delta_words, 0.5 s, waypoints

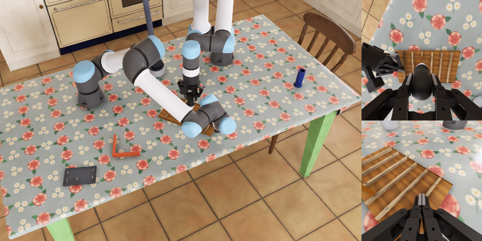R 143 1349 1257, -17 64 75, 97 0 22, 0. L 33 1190 1260, 0 100 -2, -89 1 45, 36. Camera 2151, -1 73 68, 100 1 0

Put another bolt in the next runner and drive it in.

R up 17 near 6 tipaway 0 open 15 L up 82 tipaway 0 close 9
